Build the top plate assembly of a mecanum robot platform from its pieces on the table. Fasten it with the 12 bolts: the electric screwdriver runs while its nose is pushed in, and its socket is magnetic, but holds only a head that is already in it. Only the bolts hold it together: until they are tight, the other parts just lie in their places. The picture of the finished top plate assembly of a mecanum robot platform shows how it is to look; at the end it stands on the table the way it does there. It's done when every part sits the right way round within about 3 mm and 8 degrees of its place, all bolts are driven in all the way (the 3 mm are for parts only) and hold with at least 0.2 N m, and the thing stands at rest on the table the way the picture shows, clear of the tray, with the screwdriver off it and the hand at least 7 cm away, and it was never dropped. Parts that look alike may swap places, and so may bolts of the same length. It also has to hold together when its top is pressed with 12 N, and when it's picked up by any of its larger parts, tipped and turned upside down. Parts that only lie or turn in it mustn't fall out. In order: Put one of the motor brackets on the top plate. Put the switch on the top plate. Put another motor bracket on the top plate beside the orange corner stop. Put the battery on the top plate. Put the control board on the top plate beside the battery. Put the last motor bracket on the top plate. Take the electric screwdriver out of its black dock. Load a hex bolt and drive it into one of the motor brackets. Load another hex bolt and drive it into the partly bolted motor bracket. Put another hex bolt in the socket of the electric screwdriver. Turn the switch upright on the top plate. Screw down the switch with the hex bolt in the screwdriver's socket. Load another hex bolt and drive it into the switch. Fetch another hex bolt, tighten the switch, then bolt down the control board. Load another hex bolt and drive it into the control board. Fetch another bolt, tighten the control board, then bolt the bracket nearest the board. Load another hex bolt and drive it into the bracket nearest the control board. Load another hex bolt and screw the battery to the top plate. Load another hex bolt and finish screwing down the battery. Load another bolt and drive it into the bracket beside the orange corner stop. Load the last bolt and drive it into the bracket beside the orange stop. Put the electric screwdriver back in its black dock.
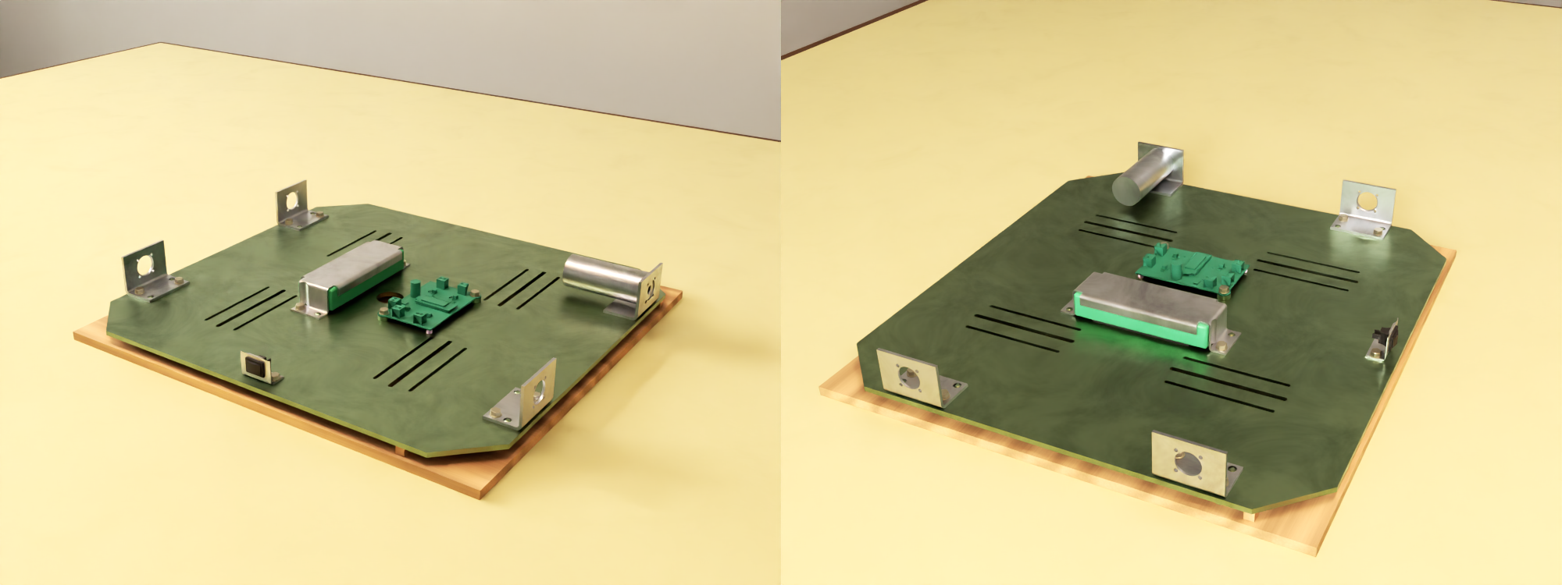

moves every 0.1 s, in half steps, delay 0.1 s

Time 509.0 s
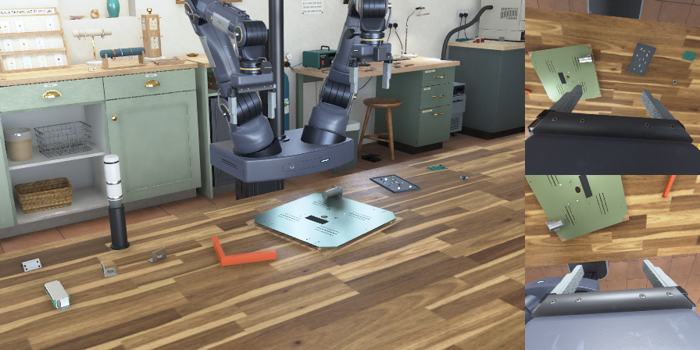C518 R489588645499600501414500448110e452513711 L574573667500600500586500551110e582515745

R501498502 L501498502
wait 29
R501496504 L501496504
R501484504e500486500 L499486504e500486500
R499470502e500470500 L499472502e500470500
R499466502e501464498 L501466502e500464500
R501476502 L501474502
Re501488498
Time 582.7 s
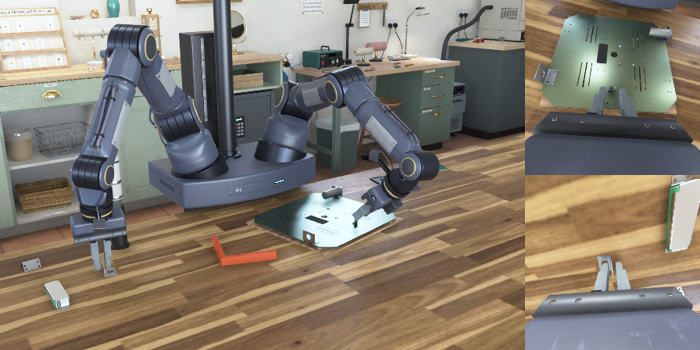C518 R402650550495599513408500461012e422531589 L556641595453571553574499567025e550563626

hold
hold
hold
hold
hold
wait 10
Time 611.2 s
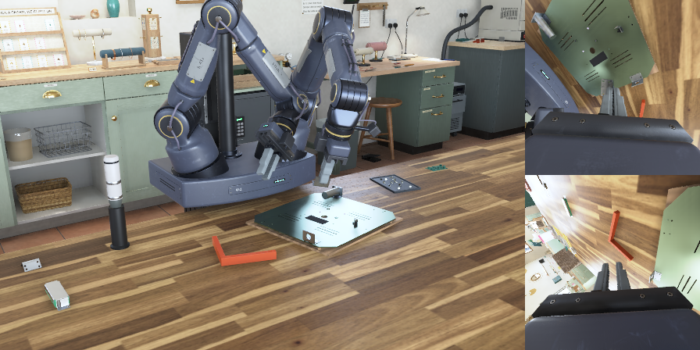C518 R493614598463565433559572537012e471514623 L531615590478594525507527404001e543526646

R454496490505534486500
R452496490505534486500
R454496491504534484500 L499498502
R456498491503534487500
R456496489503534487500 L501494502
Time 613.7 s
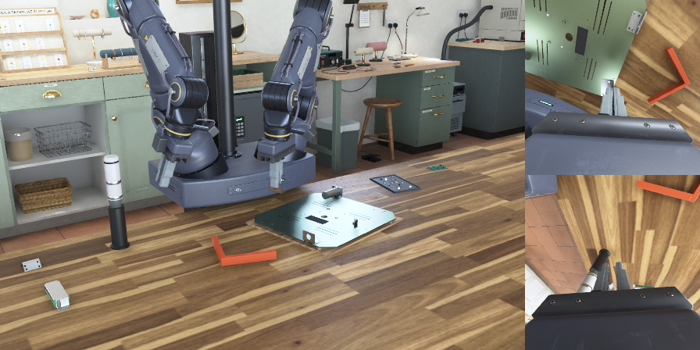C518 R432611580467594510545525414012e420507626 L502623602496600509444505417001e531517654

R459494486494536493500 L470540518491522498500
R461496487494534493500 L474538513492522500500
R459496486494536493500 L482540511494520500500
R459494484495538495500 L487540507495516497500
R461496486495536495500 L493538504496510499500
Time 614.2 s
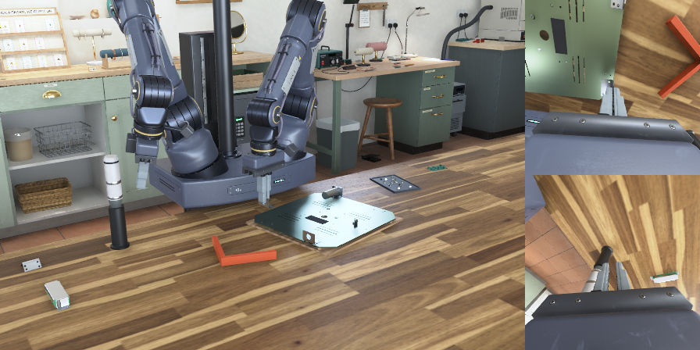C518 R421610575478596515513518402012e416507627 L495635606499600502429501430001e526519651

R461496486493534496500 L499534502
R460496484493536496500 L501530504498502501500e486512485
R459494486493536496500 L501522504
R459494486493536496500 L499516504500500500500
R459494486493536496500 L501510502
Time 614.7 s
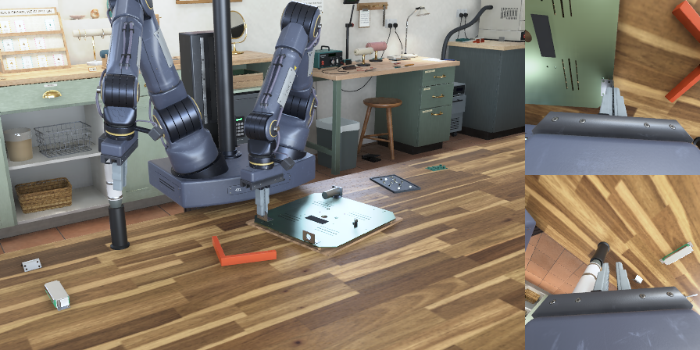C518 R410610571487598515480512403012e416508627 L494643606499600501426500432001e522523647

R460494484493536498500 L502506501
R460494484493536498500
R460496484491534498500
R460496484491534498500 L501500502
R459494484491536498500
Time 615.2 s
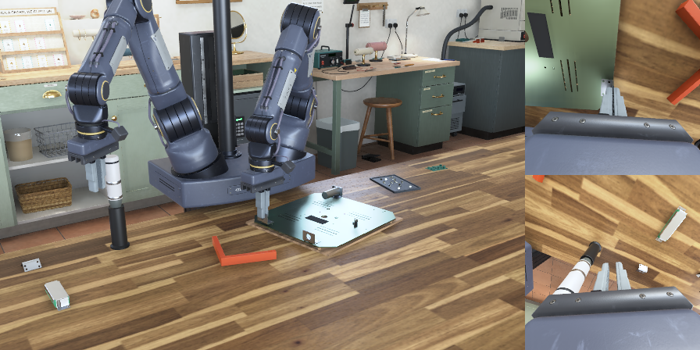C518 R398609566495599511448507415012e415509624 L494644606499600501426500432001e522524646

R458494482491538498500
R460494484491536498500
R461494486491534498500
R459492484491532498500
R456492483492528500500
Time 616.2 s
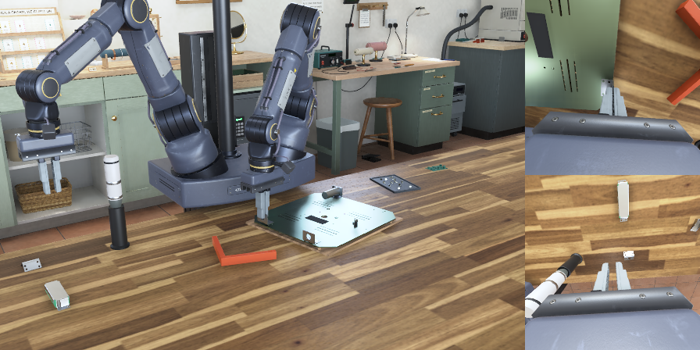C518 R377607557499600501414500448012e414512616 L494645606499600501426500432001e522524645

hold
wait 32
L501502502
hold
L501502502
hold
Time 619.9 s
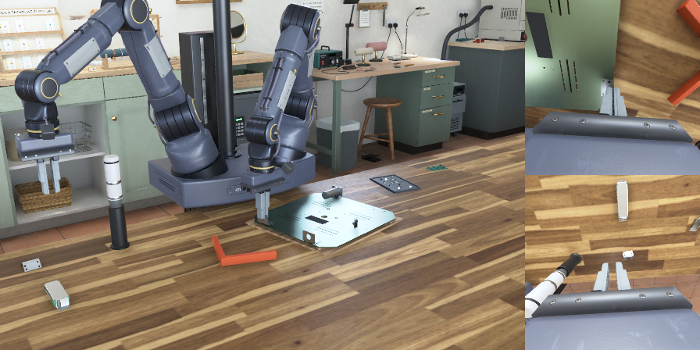C518 R377607557499600500415500448012e414512616 L494645606499600501426500432001e522524645

L501500502
L501502502
hold
L501502502
hold
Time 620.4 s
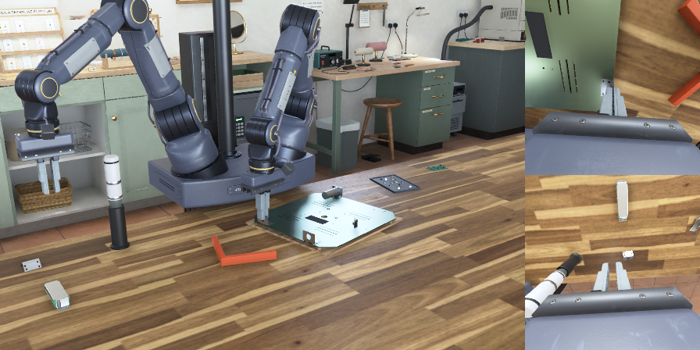C518 R377607557499600500415500448012e414512616 L494646606499600501427500432001e521524645

hold
L500502500
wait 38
L501502502498500501515
L501502502498500501511
hold
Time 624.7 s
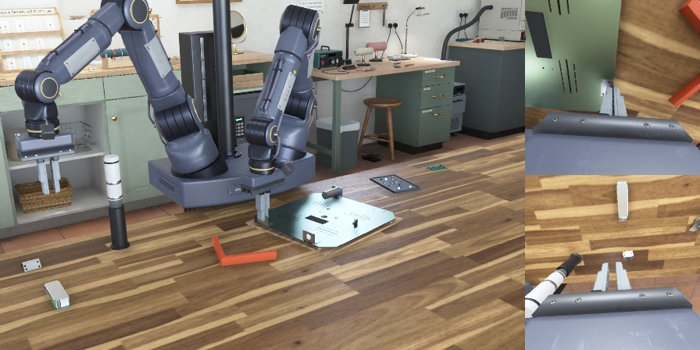C518 R377607557499600500415500448012e414512616 L494646606499600501427500432001e521525645

hold
hold
hold
R501498504500500500531
R503502497 L499496502
R505510486 L499492502
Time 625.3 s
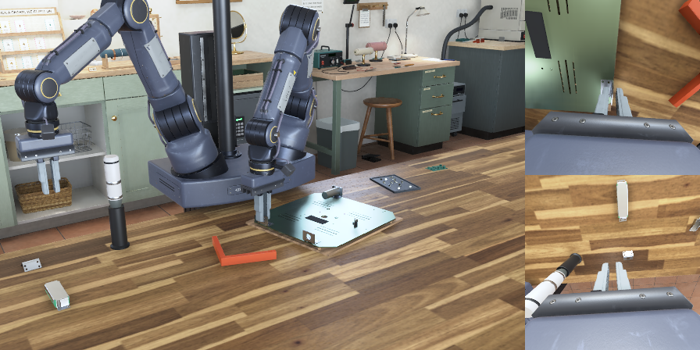C518 R377607557499600500415500448012e414512616 L494646606499600501427500432012e521525644

R508522469502500501500 L500484500
R513534449505500503500 L502478499
R519544431505500503500 L502470501
R521550424505500503500 L501466504
R521554422505500505500 L499464502
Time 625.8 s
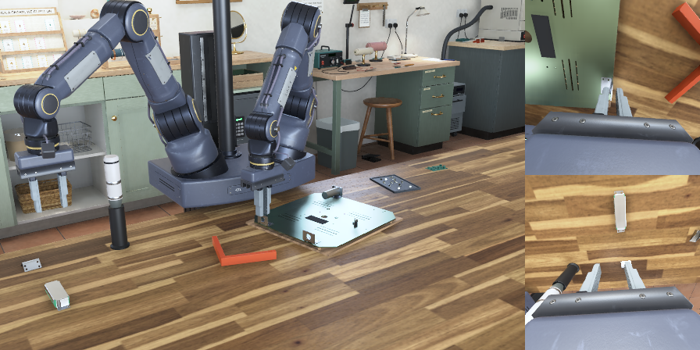C518 R380614545498600504415500448043e416519603 L494642606499600500427500432012e523522647

R521558422505500505500 L501468502
R517564433505500505500 L501474502
R513568449505500505500 L501478502
R508568467503500503500 L501482502
R501560487502500501500 L503490503
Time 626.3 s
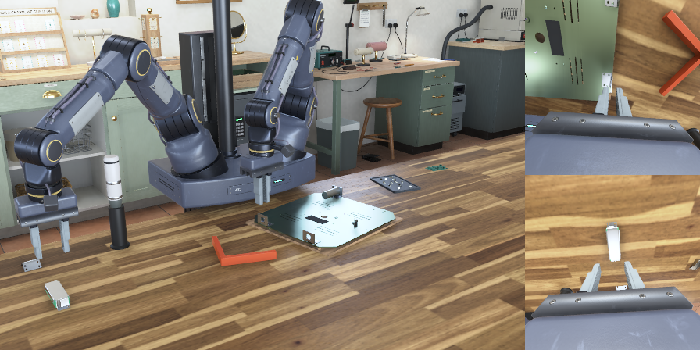C518 R385632525494599511415500448043e419539583 L494634606499600500427500432012e525519652

R499546498
R500528500
R501512502
hold
hold
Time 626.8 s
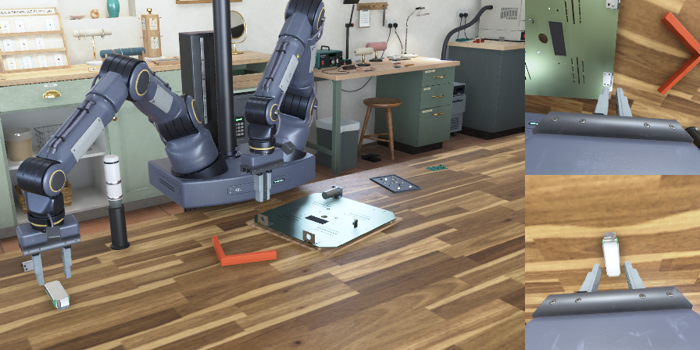C518 R385643523493599512415501448043e418547578 L494632606499600501427500432012e525518652

hold
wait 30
R501502502
R502508501
R501518502
R501526502e506518490
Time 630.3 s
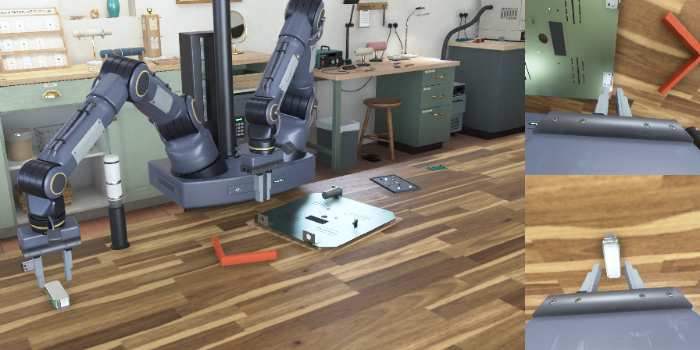C518 R385645523493599512415500448043e419548578 L494633606499600501427500432012e525518652

R501524504
R501518504
R499512504
R499510504
R499508504
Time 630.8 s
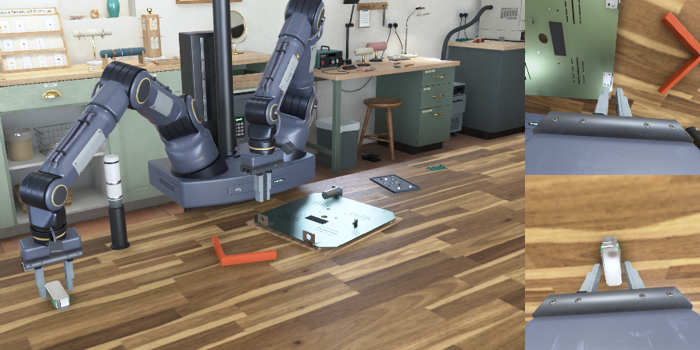C518 R385651524493599512415500448043e419551576 L494633606499600501427500432012e525518652

R501506504
hold
R501500502
R501498502500500500460
R501498502500500500460
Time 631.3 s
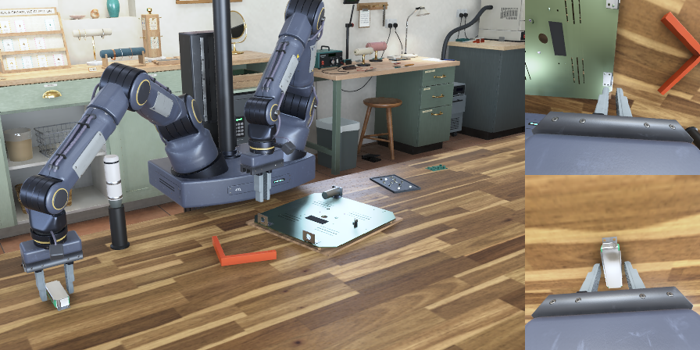C518 R385652524493599512415500448043e419552576 L494633606499600501427500432012e525518652

R501498502498500501460
R501498502498500501460
R501496502500500500490
R501496502500500500490
R501498502500500500490
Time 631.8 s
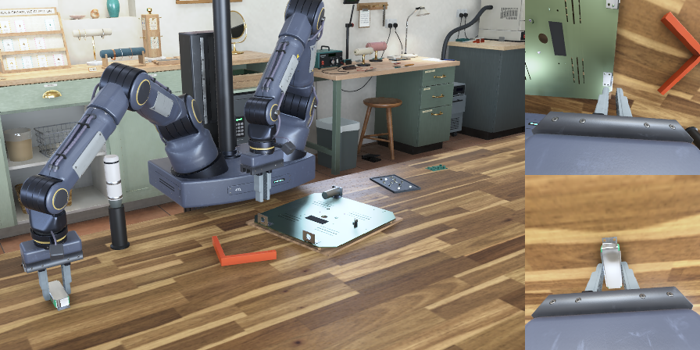C518 R385652524493599511415500448031e419552576 L494633606499600501427500432012e525518652

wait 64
R501496502 L501498502500500500540
R501488502 L508498508500500500540
R501478502 L520500520500498500540
R504464507 L540500535500490500540
R511452511 L561500550500480500540
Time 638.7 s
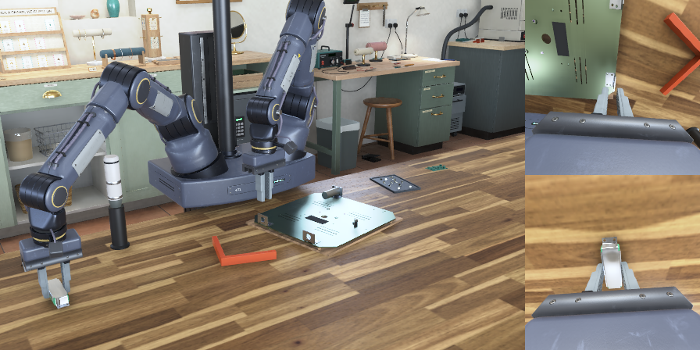C518 R385650523493599511415500448031e419551576 L496633608499600501427500432022e526517653

R533450522500498500500 L569498558501472498535
R555458535501496502500 L569498558501466498500e518478543
R567466540500496500500 L569500558501464498500
R569472542 L569500558501464498500
R570480546500498500500 L570500560501464498500
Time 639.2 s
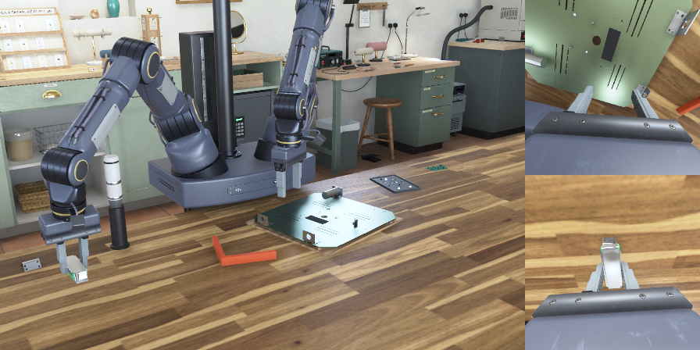C518 R395639530493599511416500446031e425537583 L514633622500600501448501414072e533511664

R571484549500496500500 L572498562503464497500
R573484549 L574498561503464497500
R572484547502498499500 L572496562501464498500
R574486546502496499500e533468533 L572494562501464498500
R573486549 L572494560501464498500
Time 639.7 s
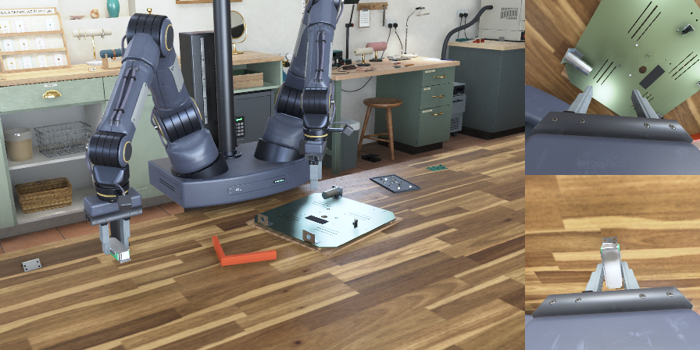C518 R415635542493599511417500444031e433525593 L534633638501600503481504402072e541508677

R575486548499498498500 L570496562503464497500
R574488546 L568496563503462497500e512494544
R572490547500498500500 L570496562501462496500
R570490546500496500500 L572496560501464496500
R571492548 L574496559503464497500
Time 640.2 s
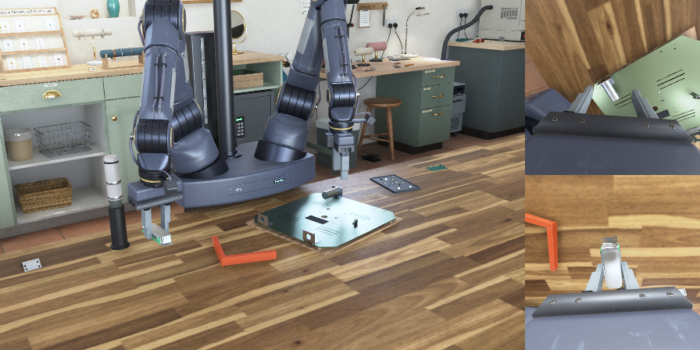C518 R435632555493599510419500442031e440517602 L553631654501600505516505401072e547506692

R571494549500498500500 L572496560503464497500
R571494548500498500500 L572496560501466498500
R571494548499496498500 L572496560501466498500
R572494547 L570498560503464495500
R574496546502498499500 L569500558503464495500
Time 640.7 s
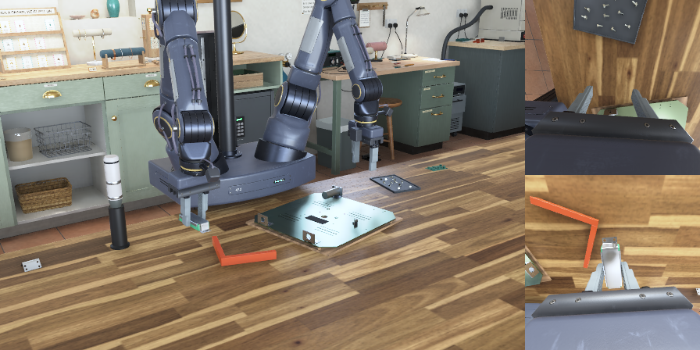C518 R456631568492599509420500439031e445512610 L573631671501600507549506413072e550506702

R574496546502498499500e539496523 L569498558503464497500
R574496546500496500500 L570496560503462497500
R570498546 L567498559501464498500
R571500549499498498500 L572500560501464498500
R571502548499498498500 L572500560503464497500
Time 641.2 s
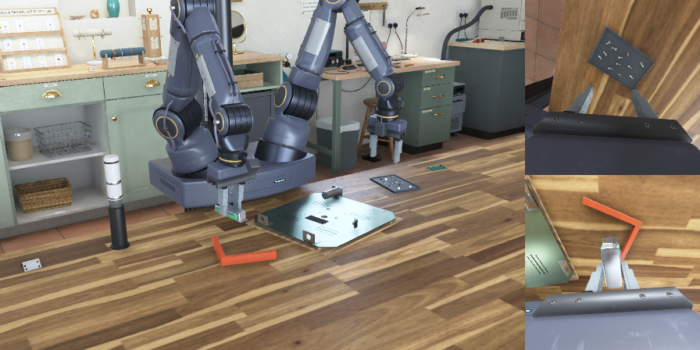C518 R476630580492599509422500438031e455511617 L593630687500600509576506435072e554508703

R570502546 L567498557503464497500
R570502546502496499500 L564498555501464496500e533516475
R570500546 L564498555501464496500
R570502544499498498500 L564498553501464498500
R568504546499498498500 L564500555501464498500
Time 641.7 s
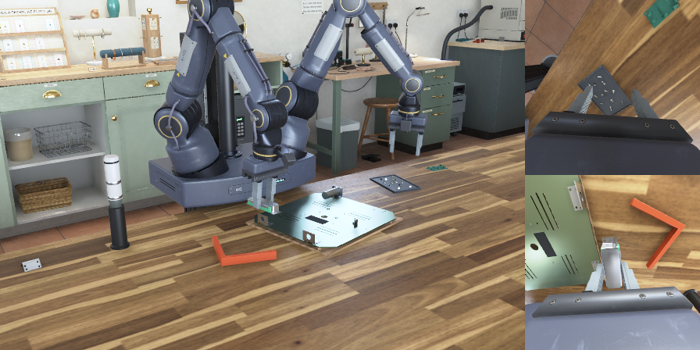C518 R496631593492599509424500436031e465512622 L612631702499599511594505466072e563512697

R570506544499496498500 L562500554503464497500
R570508544499496498500 L559500551503464497500
R572512545499496498500 L558502549501462498500
R570516546 L556504549501462496500
R565522543500498500500 L554506546503464495500
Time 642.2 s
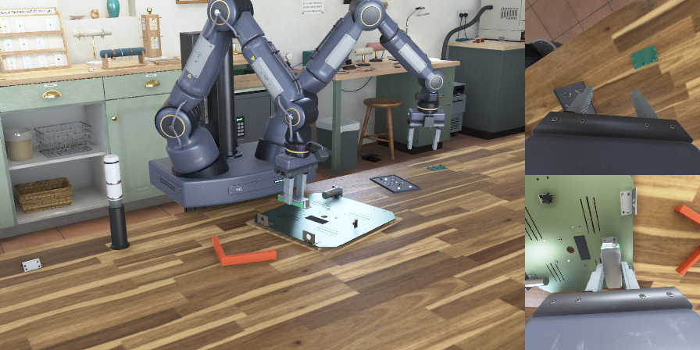C518 R516633605492599508426500433031e477516628 L630631716496599512600504501072e575521694

R557526537500496500500e551530520 L551508542503466497500
R542534524 L548514541501464498500
R522540513 L543520536501466498500
R505534505 L530528529501474498500
R498526501 L520538522501484498500e533544500
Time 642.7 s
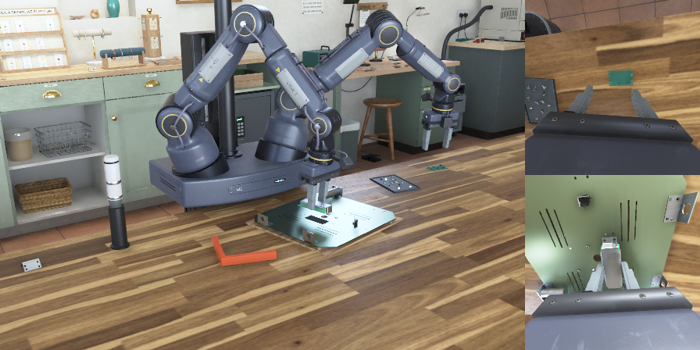C518 R530642613492599508427499432031e490524632 L644635728494599512594502534072e588533694

R498518499 L510534514501492498500
R500512500 L502522506
R498506501 L498510501
R496500501499500498500
hold
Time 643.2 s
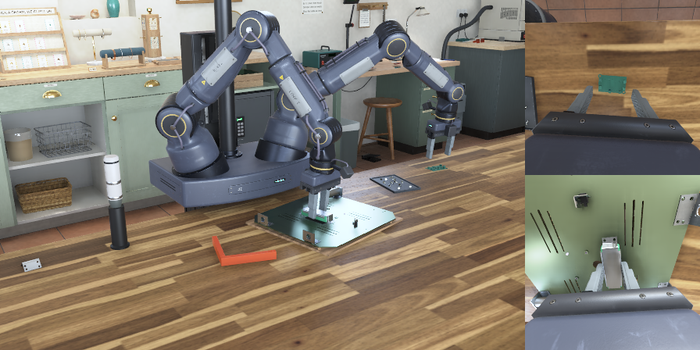C518 R530647613492599508427500432031e493526630 L648643731494599512591500542072e593540694

hold
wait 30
R498500501
R498502501
R500502500
R498502501
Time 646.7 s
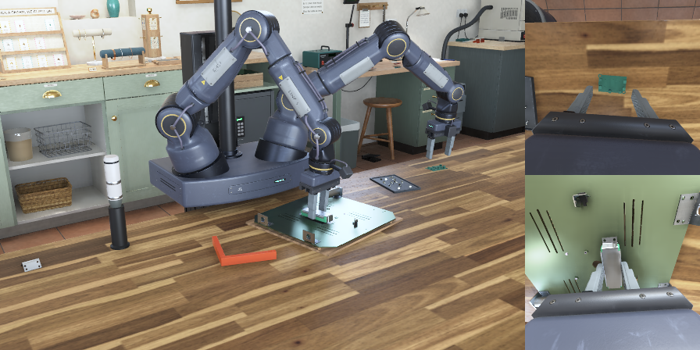C518 R530648613493599508427500432031e493526630 L648643731494599512591500542072e593540694

hold
hold
R498502499
hold
R498504499
hold
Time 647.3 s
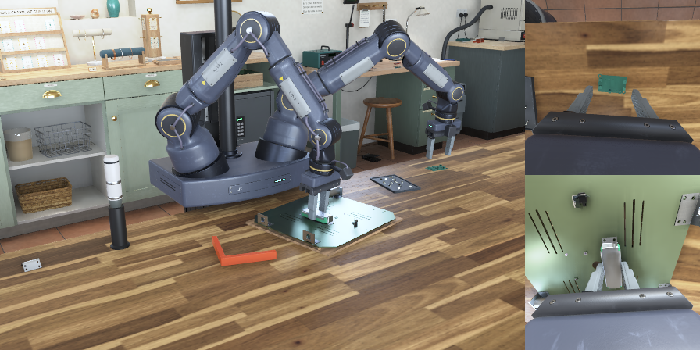C518 R530648613492599509427500432031e493527630 L647643731494599512591500542072e593540694

R498506499
hold
R498506501
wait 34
R498502499
R495498497
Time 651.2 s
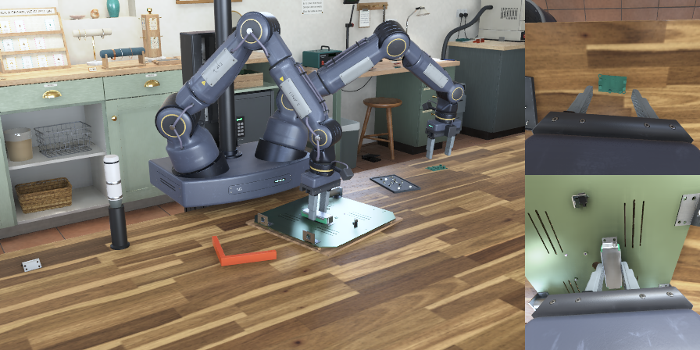C518 R530648613492599508427500432031e493527630 L647643731494599512591500542072e593540694

hold
hold
hold
hold
R500500500
hold
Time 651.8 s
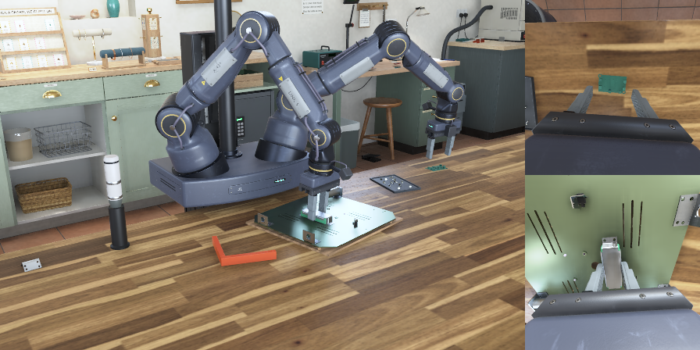C518 R530648612493599508427500432031e493527630 L648643731494599512591500542072e593540694

R499502502
hold
R498504501
hold
R499504502
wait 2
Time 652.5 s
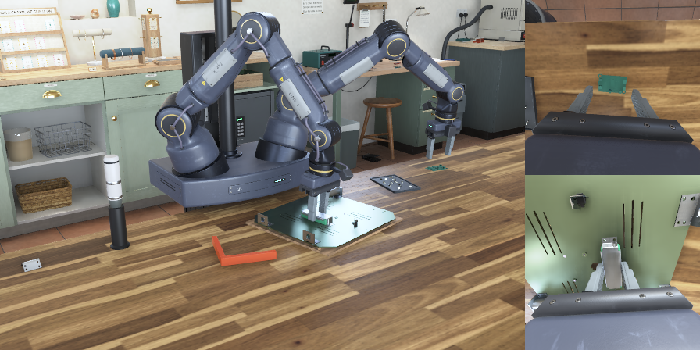C518 R530649612492599508427500432031e493527630 L647643731494599512591500542072e593540694

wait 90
R499502502499500498515
R499502502499500498512
hold
hold
hold
hold
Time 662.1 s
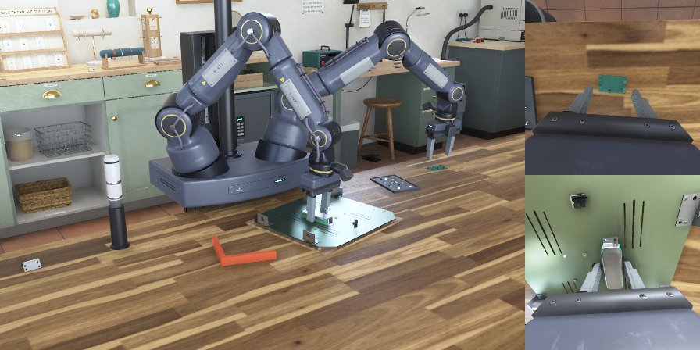C518 R530649613493599508427500432043e493527630 L648643731494599512591500542072e593540694

R498494501 L496500501
R500488500 L497506503
R499478498 L497516503
R499466498 L498528501
R498460499 L498532501
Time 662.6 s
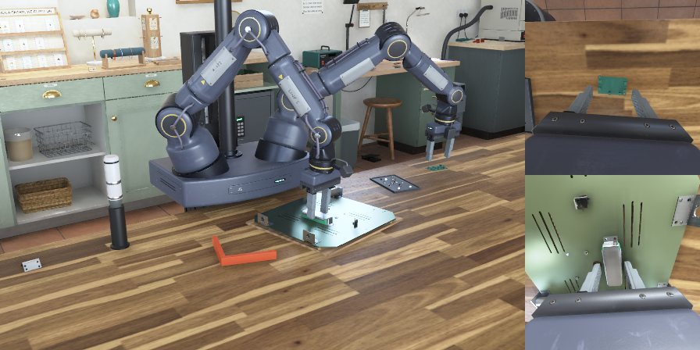C518 R531646612493599508427500432043e492526630 L647646731494599512591500542072e594541695

R498462499 L497528503
R498470499 L495520505
R499480498 L495514503
R500488500 L497510503
R498494501 L499506502
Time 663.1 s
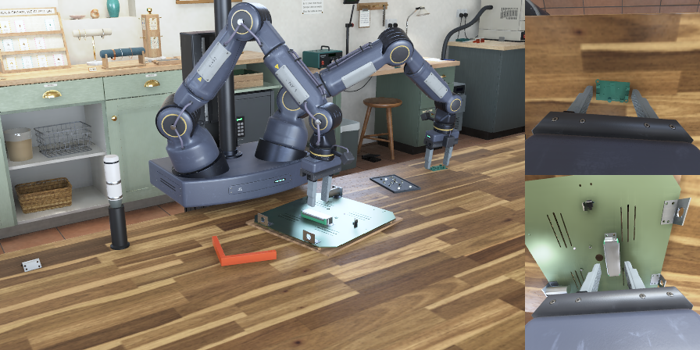C518 R531638612493599508427500432043e488522632 L647652731494599512591500542072e596545695

L498502501
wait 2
L498498501500500500460
L498498501500500500460
L498498501500500500460
hold
